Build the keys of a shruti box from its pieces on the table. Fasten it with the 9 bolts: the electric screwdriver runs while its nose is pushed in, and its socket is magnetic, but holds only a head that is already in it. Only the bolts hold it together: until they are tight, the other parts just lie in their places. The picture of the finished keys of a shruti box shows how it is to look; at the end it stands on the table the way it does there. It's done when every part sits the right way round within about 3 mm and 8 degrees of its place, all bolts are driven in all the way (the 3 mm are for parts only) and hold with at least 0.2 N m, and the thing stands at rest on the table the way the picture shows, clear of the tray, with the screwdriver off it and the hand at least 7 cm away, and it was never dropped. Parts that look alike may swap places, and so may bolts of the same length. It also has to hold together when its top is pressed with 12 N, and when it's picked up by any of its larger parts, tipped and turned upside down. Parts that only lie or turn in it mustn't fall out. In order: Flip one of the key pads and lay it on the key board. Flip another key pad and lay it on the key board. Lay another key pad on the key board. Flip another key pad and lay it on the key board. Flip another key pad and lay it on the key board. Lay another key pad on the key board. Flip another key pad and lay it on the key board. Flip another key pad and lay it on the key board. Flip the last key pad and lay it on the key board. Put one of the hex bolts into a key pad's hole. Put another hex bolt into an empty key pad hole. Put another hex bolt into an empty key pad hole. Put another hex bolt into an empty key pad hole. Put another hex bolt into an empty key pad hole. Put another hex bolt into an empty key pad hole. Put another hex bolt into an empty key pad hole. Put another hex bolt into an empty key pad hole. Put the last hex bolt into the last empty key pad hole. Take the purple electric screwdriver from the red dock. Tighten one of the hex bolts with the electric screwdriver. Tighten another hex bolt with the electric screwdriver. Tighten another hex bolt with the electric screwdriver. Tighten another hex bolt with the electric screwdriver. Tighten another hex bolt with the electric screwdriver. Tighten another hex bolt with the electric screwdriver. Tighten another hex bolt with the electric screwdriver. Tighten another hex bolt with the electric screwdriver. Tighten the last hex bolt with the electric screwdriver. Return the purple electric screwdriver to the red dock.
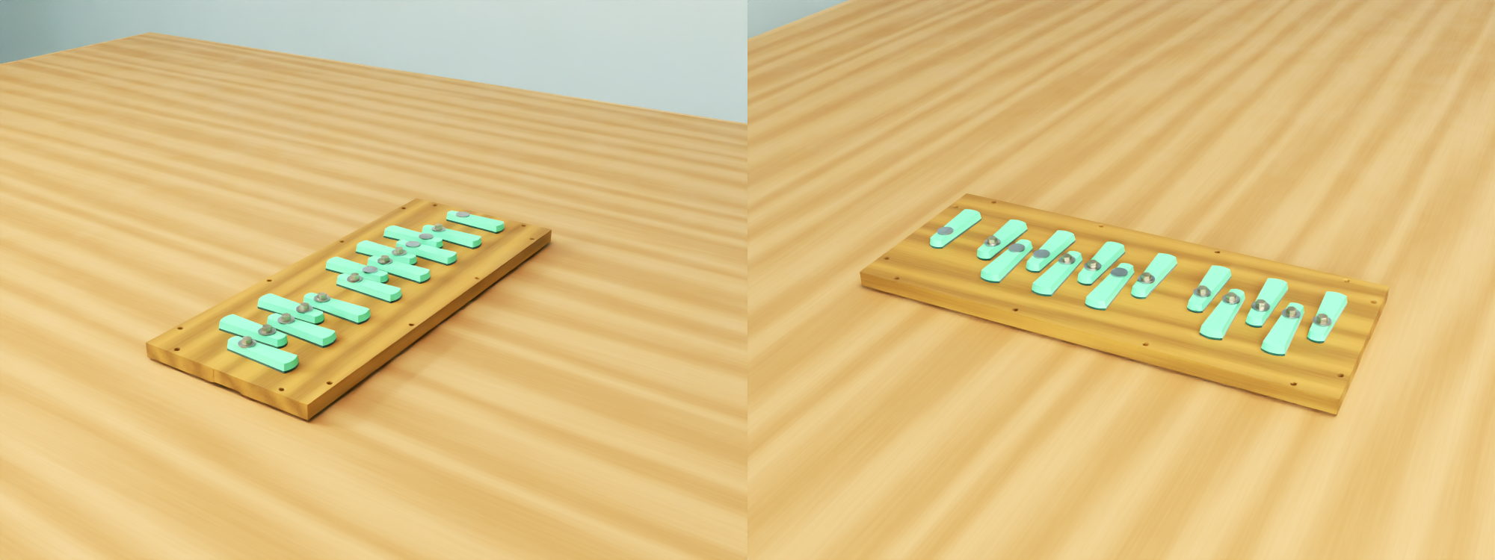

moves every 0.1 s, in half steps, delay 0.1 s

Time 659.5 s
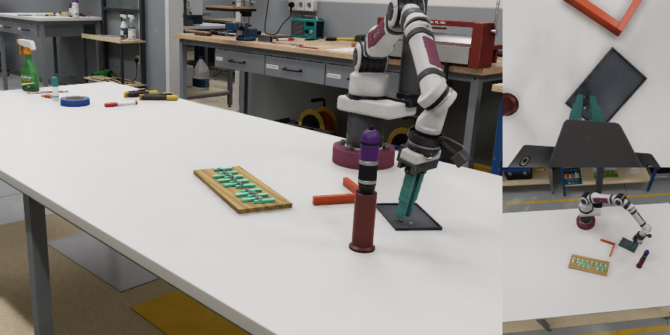C516 R583606548488598515576500565011

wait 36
R500506500500502500500
R500512500500504500500
R500512500498504499500
R497510500
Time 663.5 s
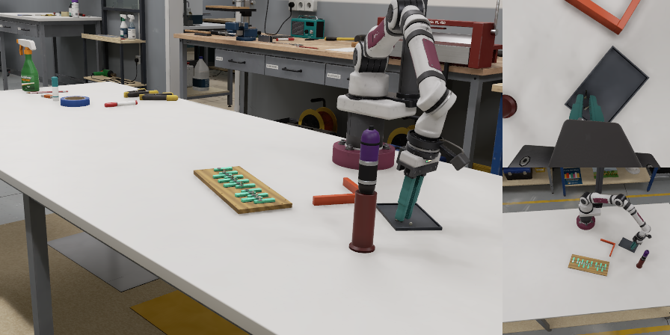C516 R583607548488598515577500564011

R498506499
R500504500
R500504500
hold
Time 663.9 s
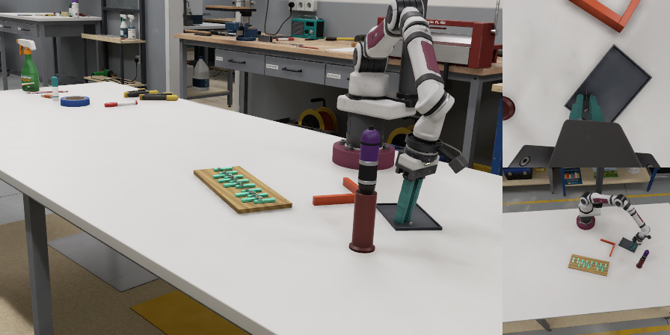C516 R582609547488598515577500563011

hold
R500500500500500500496
hold
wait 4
R500500500500500500497
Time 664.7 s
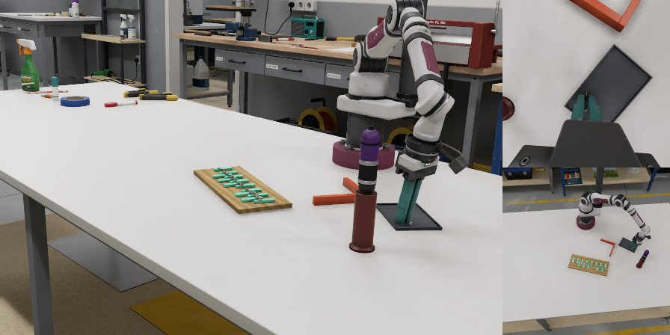C516 R582609547488598515577500563006

hold
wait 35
R500496500
R500488500
R494478501498502499500
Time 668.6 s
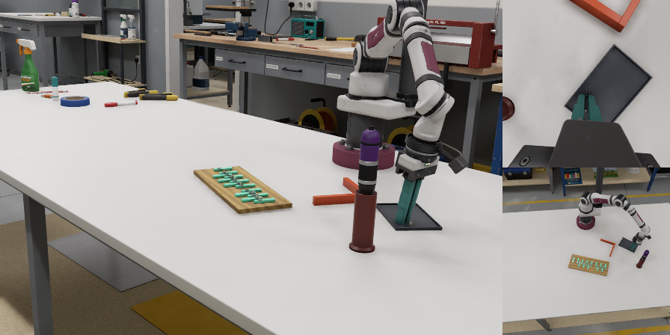C516 R582609547488598515577500563006

R484468501495502496500
R465462504487504490500
R443462510479508484500
R430468513474510481500
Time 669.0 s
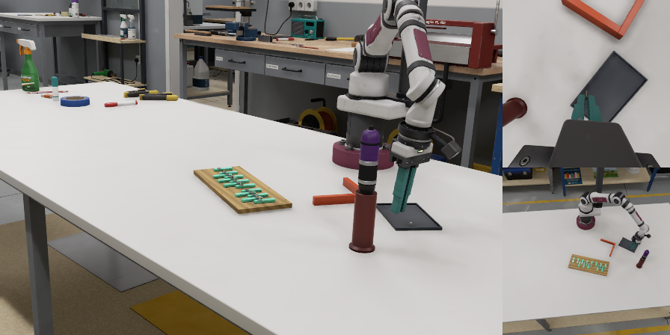C516 R580603548491599511578500563006

R428476516473510480500
R427480518470512480500
R424482518469512482500
R427484521470510483500
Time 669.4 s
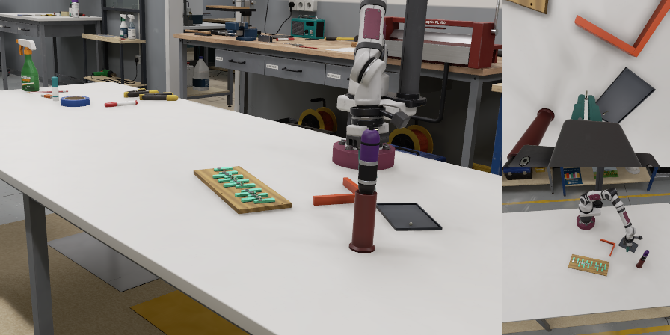C516 R563597551509599488583500555006

R433488520472510484500
R434492521472510484500
R435492524474510485500
R437494525472510487500
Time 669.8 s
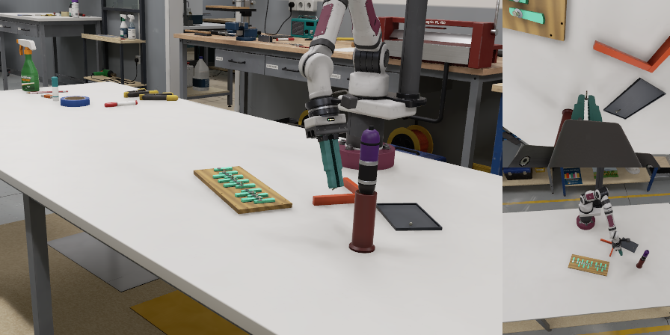C516 R547594555520592465587500549006

R435496527471510486500
R434496528470510487500
R437496528467510488500
R437498531467510488500
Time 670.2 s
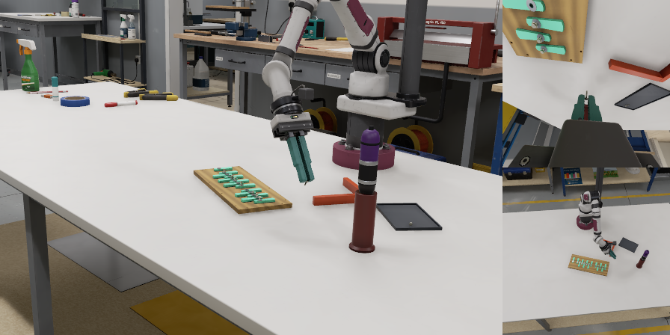C516 R533592561526579444591499542006

R435500534466510489500
R434504538466510489500
R437510545467512491500
R441518546467512491500
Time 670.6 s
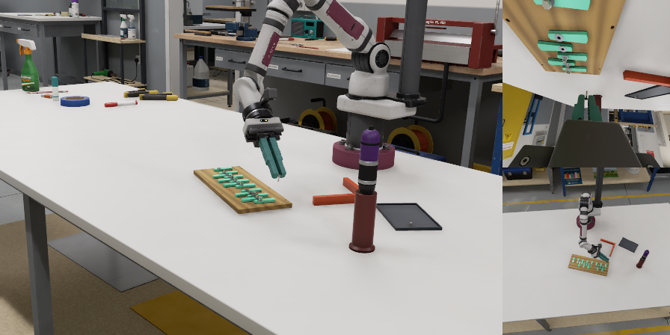C516 R520592567528561426593500536006

R446524542469510492500
R461528533478506493500
R480526517488504496500
R492520507496504499500
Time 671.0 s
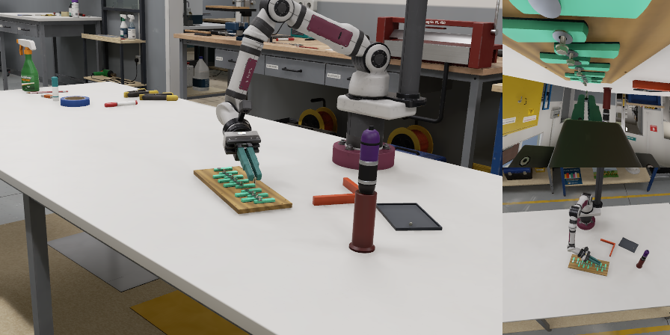C516 R507597577526538411596500528006

R498512503497502500500
R499506502
R499504502
R498502503
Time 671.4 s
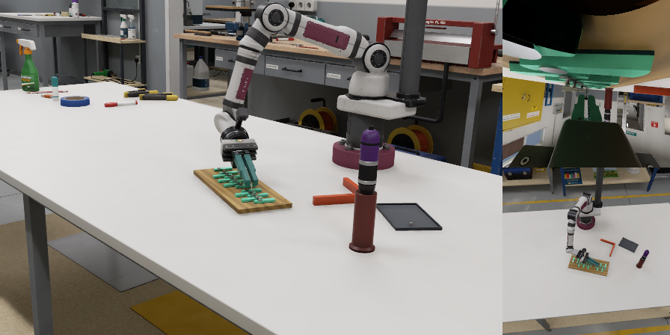C516 R505600579525535410596500527006

R497502500
hold
R500500500
hold
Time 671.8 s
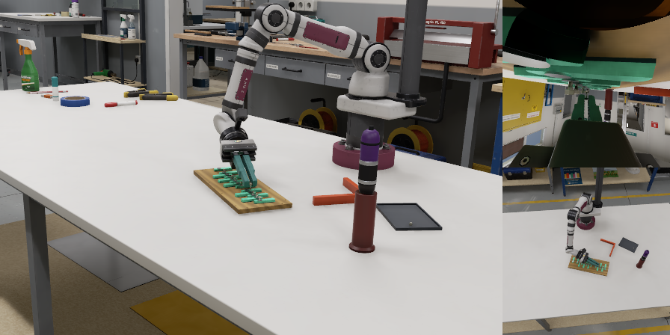C516 R505600579525535410596500527006

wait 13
R500502500
R498504499
R498506499
R501506498
R501504498
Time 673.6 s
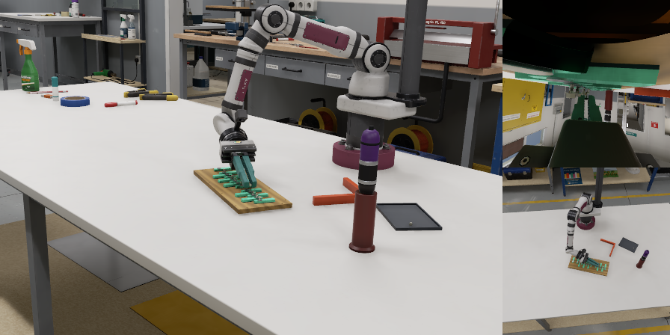C516 R505601579525535410596500527006

R500504500
hold
R500500500
hold
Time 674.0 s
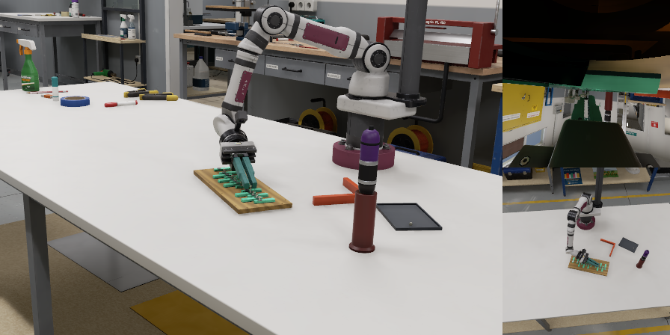C516 R505602578525535410596500527006

hold
hold
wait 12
R499500502
R498502503
